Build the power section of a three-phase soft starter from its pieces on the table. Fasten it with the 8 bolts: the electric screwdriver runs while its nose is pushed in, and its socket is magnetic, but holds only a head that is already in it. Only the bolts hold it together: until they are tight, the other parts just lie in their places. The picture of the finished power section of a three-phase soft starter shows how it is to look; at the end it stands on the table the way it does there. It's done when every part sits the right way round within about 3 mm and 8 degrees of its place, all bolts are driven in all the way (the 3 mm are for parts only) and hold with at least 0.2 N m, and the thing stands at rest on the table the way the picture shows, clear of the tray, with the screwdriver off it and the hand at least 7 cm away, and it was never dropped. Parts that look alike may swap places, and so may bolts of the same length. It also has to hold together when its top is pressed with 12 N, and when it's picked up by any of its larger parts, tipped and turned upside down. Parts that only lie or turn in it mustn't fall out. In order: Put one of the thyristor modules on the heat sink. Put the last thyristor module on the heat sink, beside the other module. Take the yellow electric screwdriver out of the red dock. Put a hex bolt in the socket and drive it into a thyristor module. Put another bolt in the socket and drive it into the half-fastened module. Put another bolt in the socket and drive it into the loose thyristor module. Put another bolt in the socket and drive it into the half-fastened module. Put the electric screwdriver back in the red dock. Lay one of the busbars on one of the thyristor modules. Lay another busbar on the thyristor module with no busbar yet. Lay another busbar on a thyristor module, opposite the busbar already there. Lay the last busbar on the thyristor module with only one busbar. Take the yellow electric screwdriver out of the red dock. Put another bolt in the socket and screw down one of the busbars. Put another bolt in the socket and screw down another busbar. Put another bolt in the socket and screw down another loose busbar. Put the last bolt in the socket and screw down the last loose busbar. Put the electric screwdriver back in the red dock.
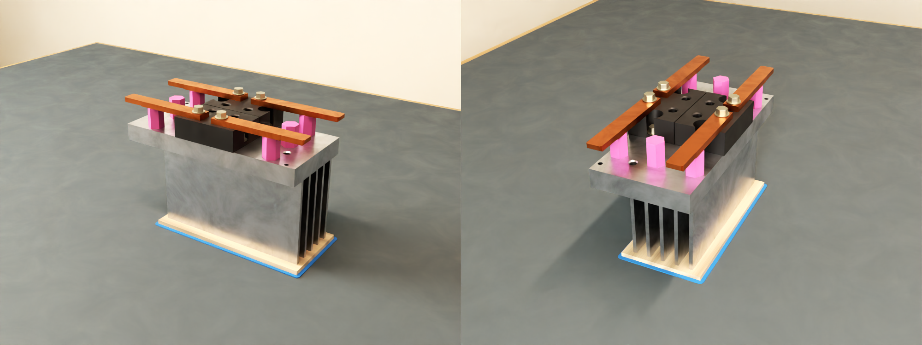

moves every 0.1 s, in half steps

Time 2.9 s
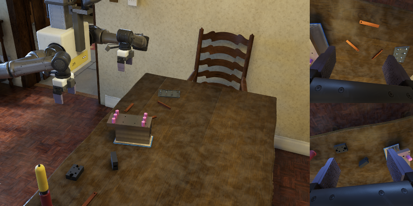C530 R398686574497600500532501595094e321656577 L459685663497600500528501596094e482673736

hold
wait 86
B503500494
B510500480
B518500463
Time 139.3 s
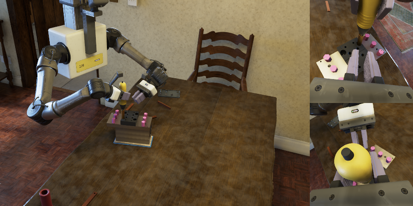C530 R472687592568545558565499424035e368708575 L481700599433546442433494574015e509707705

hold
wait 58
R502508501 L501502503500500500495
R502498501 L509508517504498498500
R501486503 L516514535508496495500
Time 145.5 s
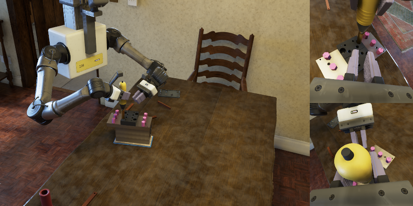C530 R472687592568545558565499424035e368708575 L481701600433547442432494573015e509708706

R499472502 L528524561514492492505
R500452500 L537530578518490490500
R507434497 L541532583519488488500
R518430497 L540532578519490488500
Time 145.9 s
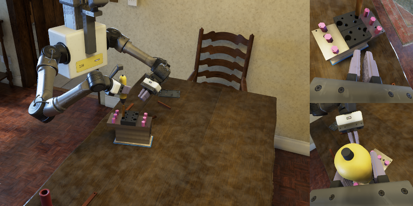C530 R473677592568545558565498424035e371703574 L489707616442559444426491567009e516708719

R534430495 L535530570517490491500
R546430493 L534526565517492491500
R552434491 L534528567517490491500e522488564
R549440492 L536528573516490489500
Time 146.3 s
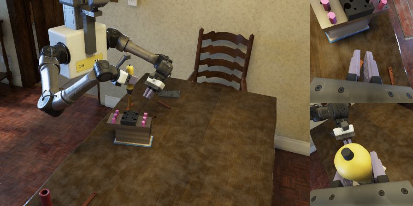C530 R482663591568545558565499424035e383694573 L496713630450569448421488560010e520707732

R539454493 L534528572515490490500
R528468496 L531524565514492492500
R515484498 L533526566517492491500
L537528574518490490500
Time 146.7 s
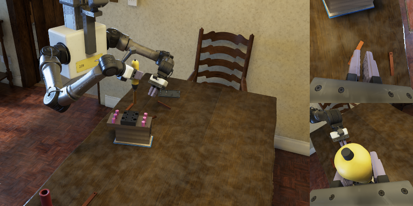C530 R487657590568545558565498424035e390688574 L503719644458578453416488553010e523705746

L535528570517490491500
L530526562514492492500
L533526566515492490500
L537526574518490490500
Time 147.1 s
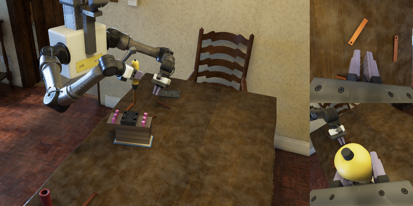C530 R487657590568545558565498424035e390688574 L509724656466584458413488547010e523703758

L537526571518490490500
L530524562515490490500
L533526566515490490500
L536528575518490490500
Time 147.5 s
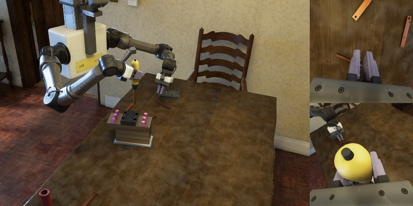C530 R487658590568545558565498424035e390688574 L518731672476591467408489538010e522701769

R500498500 L536526573517490491500
L532522563514490492500
L531524565515490490500e490478548
L536526573516490489500
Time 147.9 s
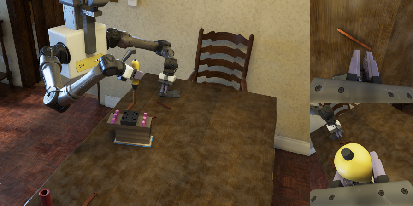C530 R487657590568545558565498424035e390688574 L524735685483595475405491531010e521697780

L536526573516490489500
L532524568515492490500
L532524571517492491500
L537526578518490490500
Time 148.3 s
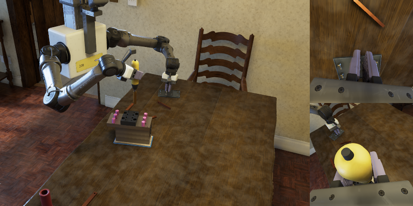C530 R487657590568545558565498424035e390688574 L531741700491598485403495524010e518694789

L540528585519488488500
L540528585519488488500
L533522566515490490500
L523514547510492495500
